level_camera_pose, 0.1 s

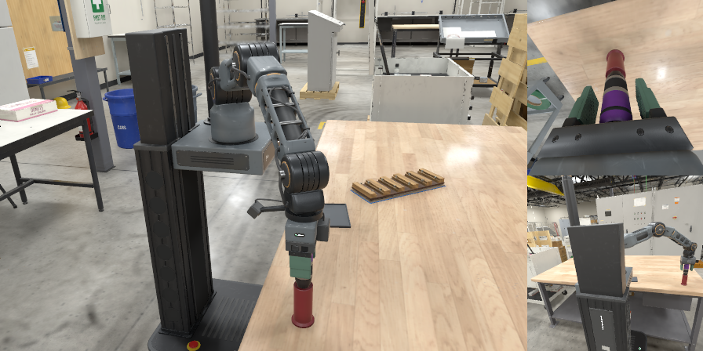R 65 469 691, 0 100 0, 24 0 97, 60. Base. Camera 616, -1 38 92, 100 3 0
R516617423500600500524500597060 B500500500

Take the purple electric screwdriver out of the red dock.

R516617423501600500524499597020
